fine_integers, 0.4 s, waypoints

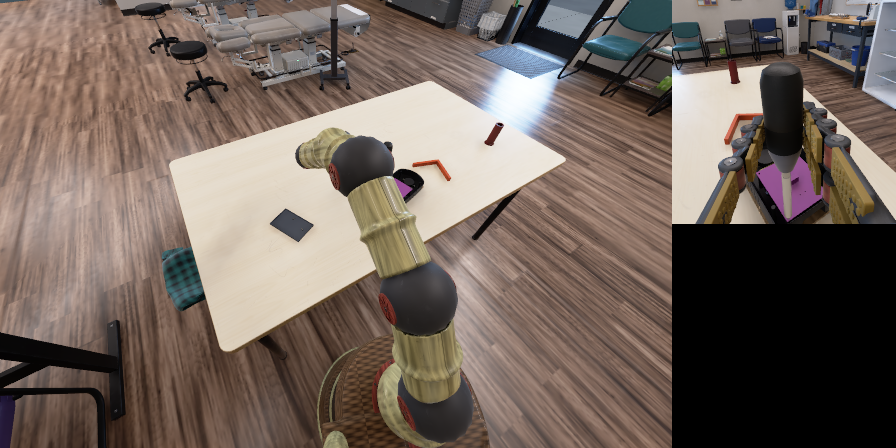R 732 -82 220, 9 -98 -20, -100 -9 1, 36. Base. Camera 53 184 793, 58 -8 -81, -13 -99 0
73230,-8182,22016,14388,-12955,11585,3561,0,0,0

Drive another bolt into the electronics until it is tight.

73310,-9258,20991,14281,-12916,11693,0,-5,12,1
